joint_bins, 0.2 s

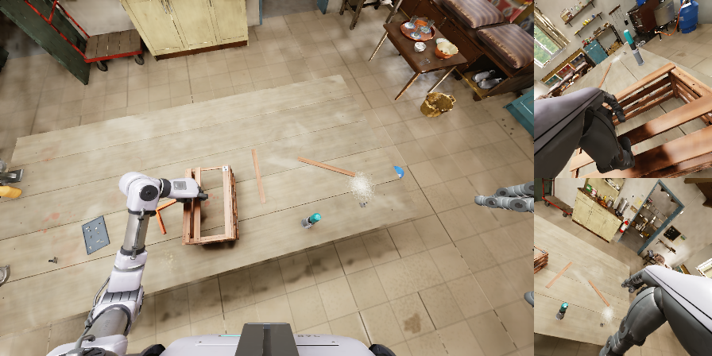R joints 65 93 135 -68 107 -133, 218 -313 630, 1 0 -100, 100 0 1, 96, tips 15 -12 123, 26 105 124, 5 106 125, -16 106 122, -40 102 103. L joints 0 29 116 64 -94 -52, 393 283 173, -4 1 -100, -27 96 2, 14, tips 16 -26 108, 23 -66 109, 5 -43 74, -11 -40 66, -27 -37 59. Torso joints 702. Base. Head 0 69. Camera 216 0 869, 36 0 -93, 0 -100 0

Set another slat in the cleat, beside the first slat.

128 128 128 128 128 128 255 128 128 128 128 128 128 128 128 128 128 128 128 128 128 128 129 129 130 129 127 130 37 128 128 128 128 128 128 128 128 128 128 128 128 128 128 128 128 128 128 128 128 128
